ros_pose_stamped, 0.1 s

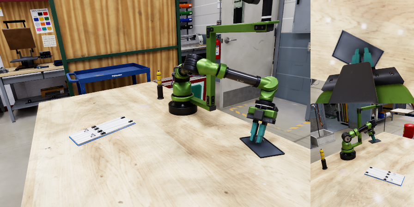R -33 491 26, 40 14 -91, 34 -94 0, 14. Camera 621 1013 473, -38 -86 -33, -90 43 -8
pose: {position: {x: -0.0328, y: 0.4905, z: 0.0262}, orientation: {x: -0.962, y: -0.167, z: -0.213, w: 0.035}}
gripper: {position: 0.0143}

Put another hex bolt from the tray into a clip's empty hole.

pose: {position: {x: -0.0326, y: 0.4905, z: 0.0304}, orientation: {x: -0.964, y: -0.167, z: -0.205, w: 0.037}}
